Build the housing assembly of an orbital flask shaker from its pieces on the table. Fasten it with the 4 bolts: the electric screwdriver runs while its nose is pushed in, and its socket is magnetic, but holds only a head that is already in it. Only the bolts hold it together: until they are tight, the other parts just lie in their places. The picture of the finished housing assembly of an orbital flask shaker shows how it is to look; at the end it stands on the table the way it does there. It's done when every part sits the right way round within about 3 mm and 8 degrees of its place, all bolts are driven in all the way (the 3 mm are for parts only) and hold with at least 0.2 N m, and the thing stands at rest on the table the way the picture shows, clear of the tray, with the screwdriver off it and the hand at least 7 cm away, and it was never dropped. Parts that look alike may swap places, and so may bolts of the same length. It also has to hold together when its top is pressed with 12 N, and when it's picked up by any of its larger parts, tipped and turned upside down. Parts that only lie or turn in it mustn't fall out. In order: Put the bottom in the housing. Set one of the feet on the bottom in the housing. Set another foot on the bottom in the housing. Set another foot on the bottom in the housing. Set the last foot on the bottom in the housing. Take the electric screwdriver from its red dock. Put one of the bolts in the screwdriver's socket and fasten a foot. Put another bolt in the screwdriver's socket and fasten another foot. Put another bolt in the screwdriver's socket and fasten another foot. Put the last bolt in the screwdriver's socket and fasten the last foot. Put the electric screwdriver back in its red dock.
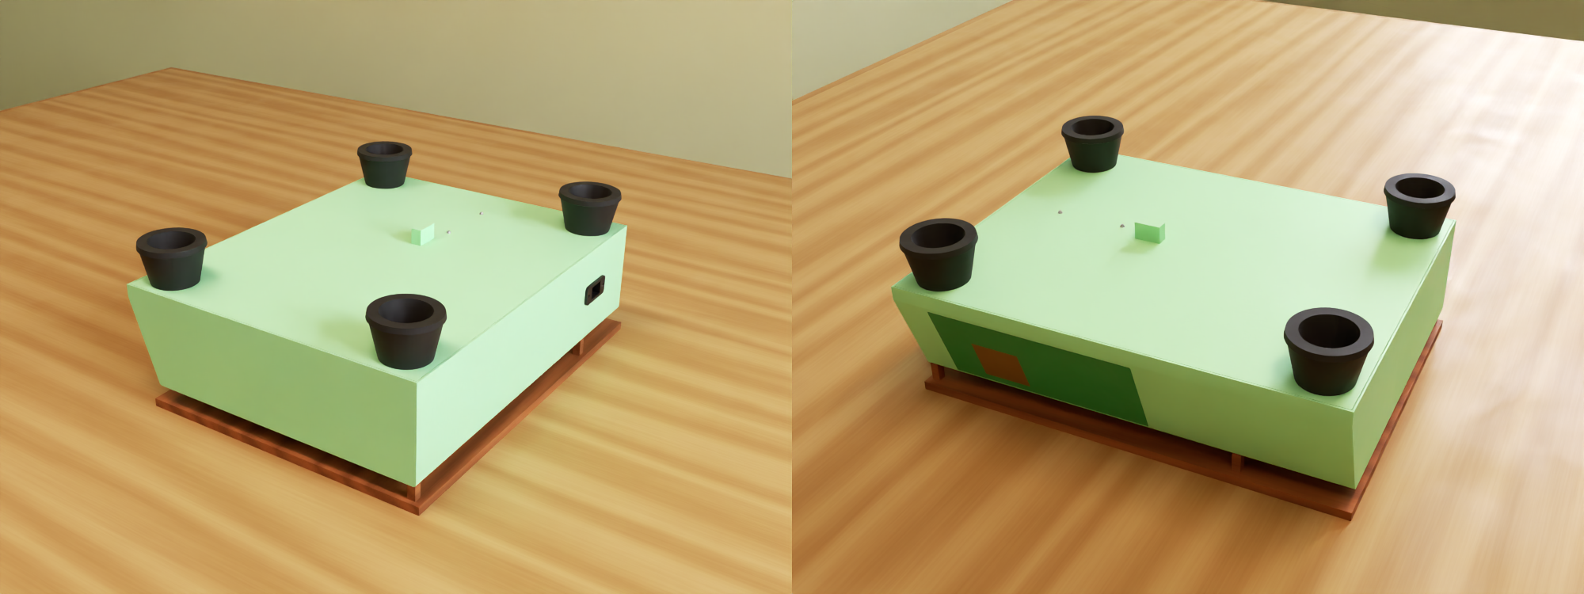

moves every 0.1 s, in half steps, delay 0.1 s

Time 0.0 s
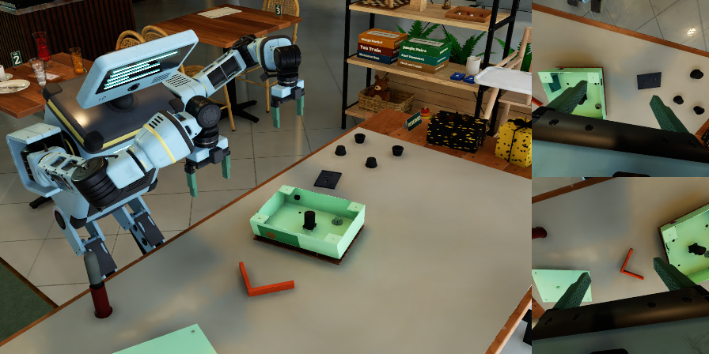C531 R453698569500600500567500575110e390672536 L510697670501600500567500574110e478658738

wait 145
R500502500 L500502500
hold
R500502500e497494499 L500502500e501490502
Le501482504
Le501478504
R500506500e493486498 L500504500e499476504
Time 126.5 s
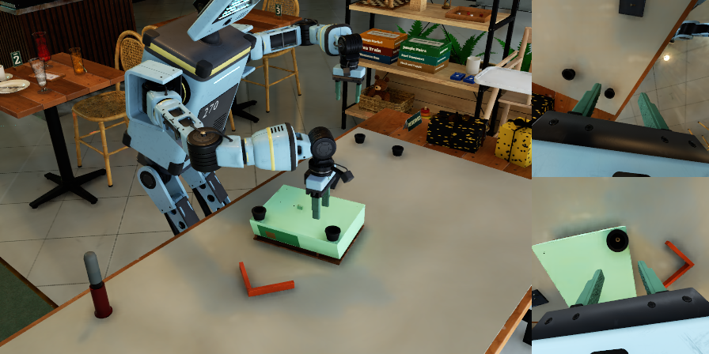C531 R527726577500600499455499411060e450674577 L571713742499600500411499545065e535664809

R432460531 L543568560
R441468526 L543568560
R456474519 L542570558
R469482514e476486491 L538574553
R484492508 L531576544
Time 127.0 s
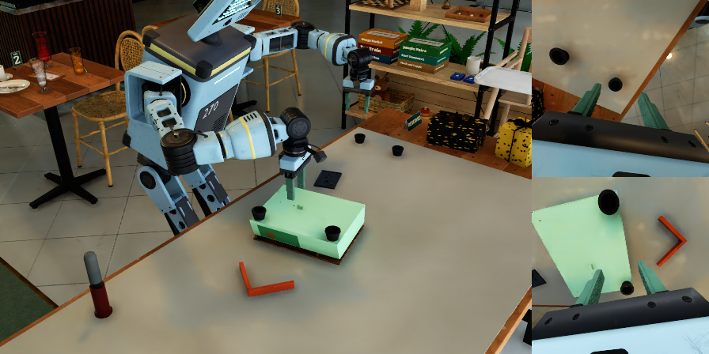C531 R511715585500600499455499411060e436671570 L583731758499600500411499545065e531668814

L521576533
R500502500 L512560517
L506540506
L502518499
hold
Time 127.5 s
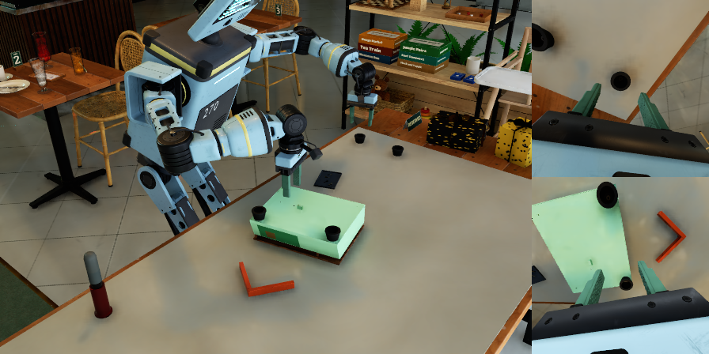C531 R509714586500600500455500411060e434669570 L588749765499600500411499545065e531673813

L500500500
hold
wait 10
L500500500500500500497
L500514500
L500534500
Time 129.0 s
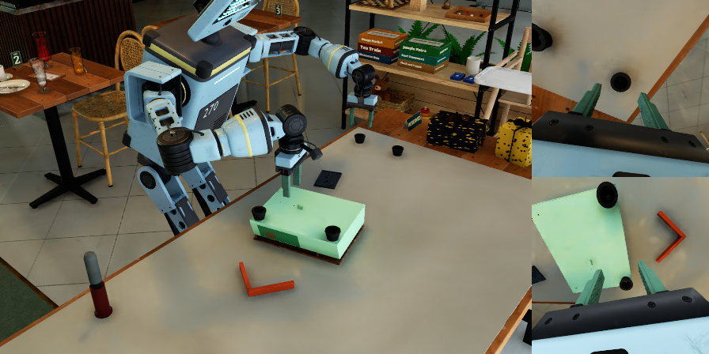C531 R509714586500600500455500411060e434669570 L588750765500600500411499545062e532674813

L499548498
L497550499
L497546499
L498538501e507508489
L498526501502500499500
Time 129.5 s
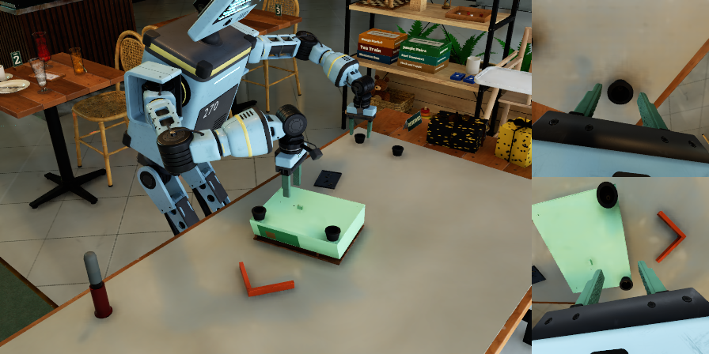C531 R509714586500600500455500411060e434669570 L588762765499600501411499545062e533678811

hold
hold
L500500500500500500460
L500500500500500500460
L500500500500500500460
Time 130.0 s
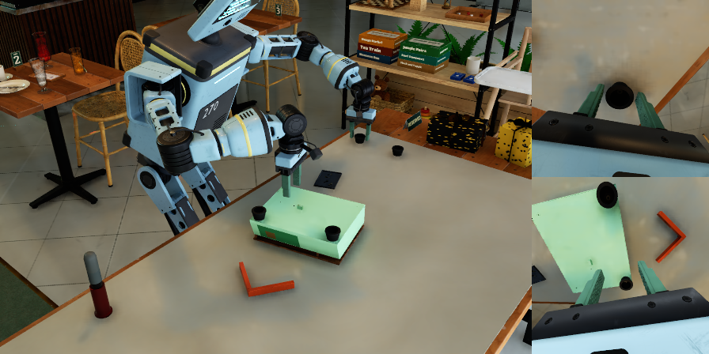C531 R509714586500600500455500411060e434669570 L587764765500600501411499545049e533678810

L500500500500500500490
L501500502500500500490
L500500500500500500490
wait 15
L501498502
L501486502
L503470501
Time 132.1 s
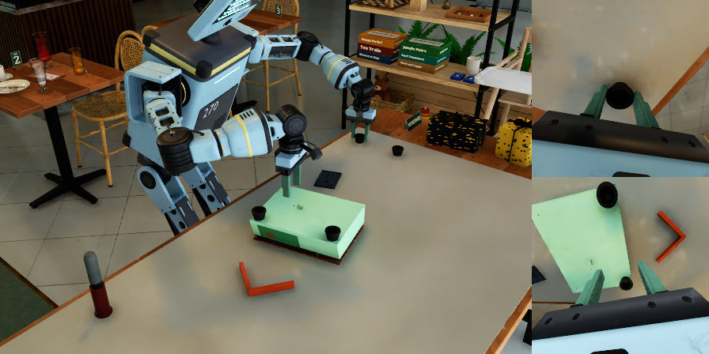C531 R509714586500600500455500411060e434669570 L587764765500600501411499545045e533678810

L501456497
L499450496
L499456496
L498468494
L499484496
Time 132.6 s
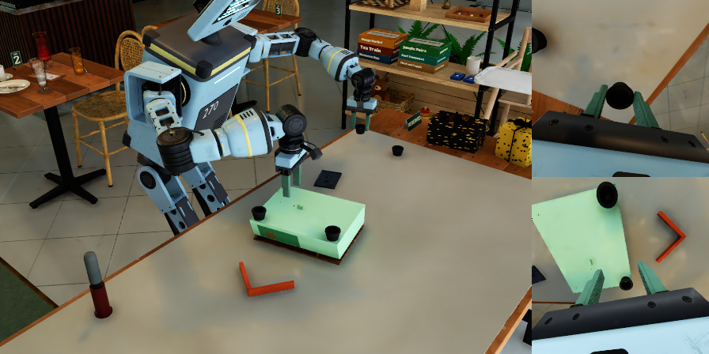C531 R509714586500600500455500411060e434669570 L587753764500600501411499545045e532674812

L499494498
hold
hold
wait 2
B499500494
B498501482
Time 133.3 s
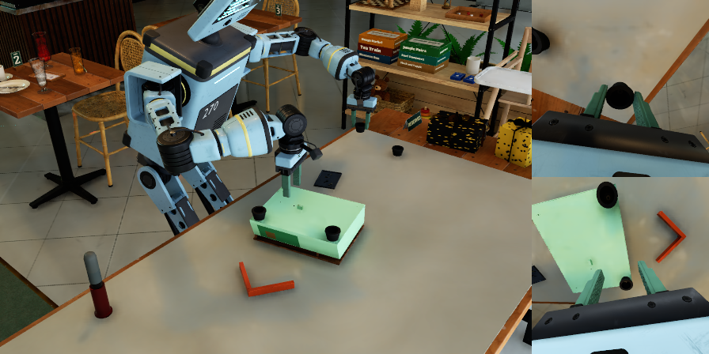C531 R508714586500600500455500411060e434669570 L587751764500600501411499545045e532674812

B497501467
B496502454
B496502444
B495502435
B494503430
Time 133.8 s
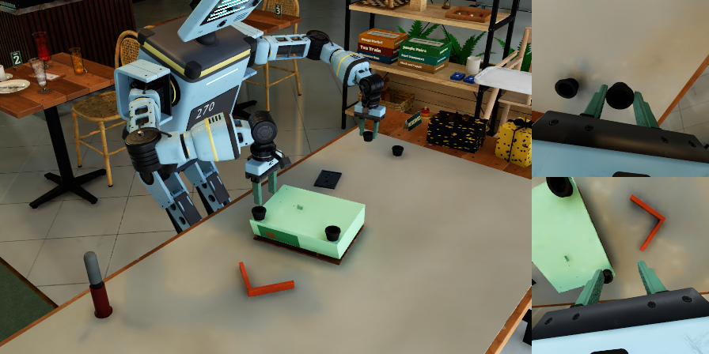C531 R486714576500600500441500419060e414669571 L592751739500600501419499559045e544674798

B493503428
B494503430
B495502435
B495502441
B496502452
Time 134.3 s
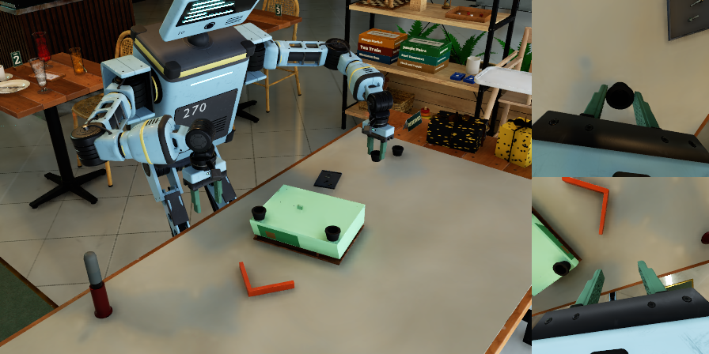C531 R446714568500600500422500437060e375669582 L592751697500600502438499578045e561674767

B497501466
B498501479
hold
hold
hold
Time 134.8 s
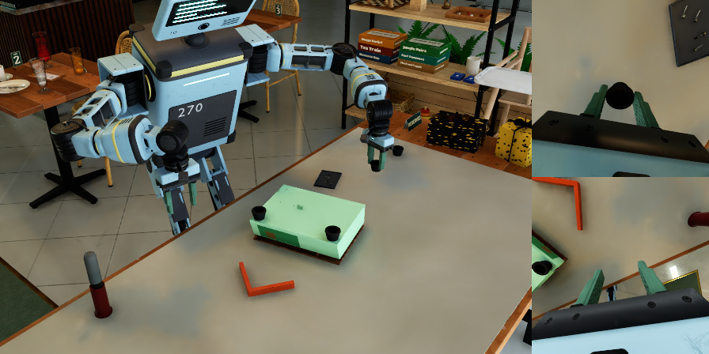C531 R432714568500600500417500445060e359669591 L589751683500600502445499584045e565674752

hold
hold
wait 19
L499498498
L495492485
L489486466
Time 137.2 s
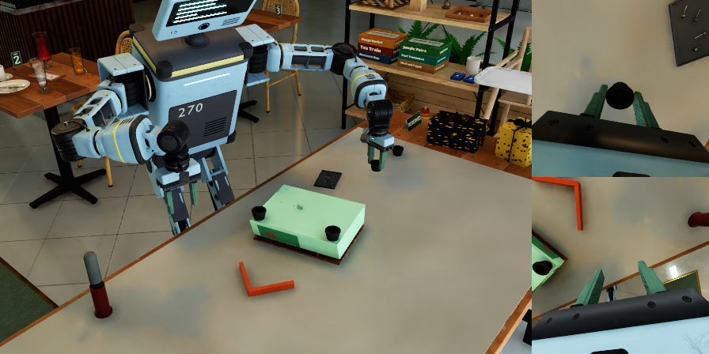C531 R432714568500600500417500445060e360669590 L589751683500600501445499584045e565674753

L480478446
L471468430
L469464420
L469464413
L467468414
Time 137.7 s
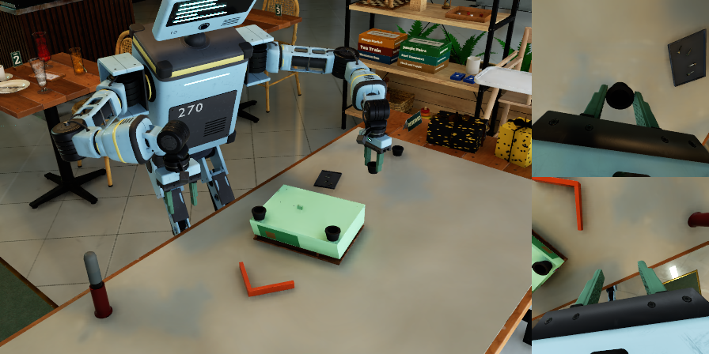C531 R432714568500600500417500445060e360669590 L582743665500600502445499584045e566674741

L467468414
L467470414
L467472414
L469474411e479486418
L469476413
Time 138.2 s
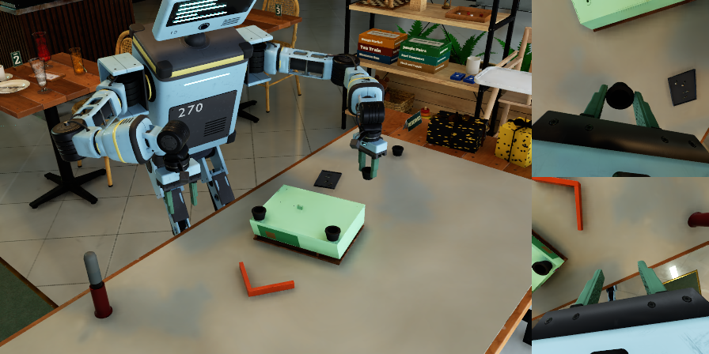C531 R432714568500600500417500445060e360669590 L573735641500600502445499584045e563673719

L469476411
L466478410
L467486412
L470494421
L481510447497500499500
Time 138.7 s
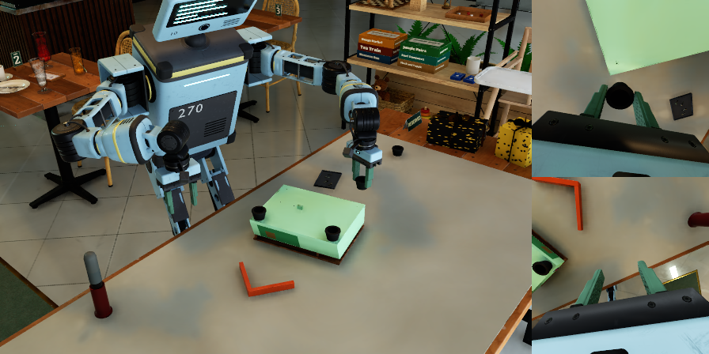C531 R432714568500600500417500445060e360670590 L563730615500600502445498584045e549670690

L492524475
L498520494
L500508500
hold
hold
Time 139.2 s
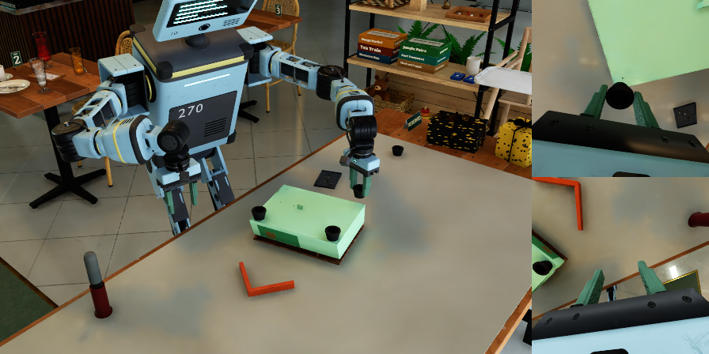C531 R432714568500600500417500445060e360670590 L562733612501600501445500584045e547672688

hold
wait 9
L499502498
L495506497
L491514499
L489520497503500501500
